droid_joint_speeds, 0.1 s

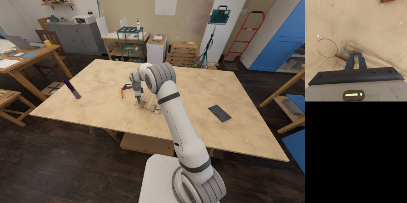R joints -38 48 79 0 53 106, 567 390 41, 0 0 -100, 93 37 0, 13. Torso joints 405. Base. Head 10 48. Camera 1 164 675, 66 12 -74, 18 -98 0

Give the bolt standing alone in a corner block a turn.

[0.00, 0.01, -0.02, 0.00, 0.01, -0.80, 0.88, 0.000, 0.000, 0.000, 0.00, 0.00, 0.00]
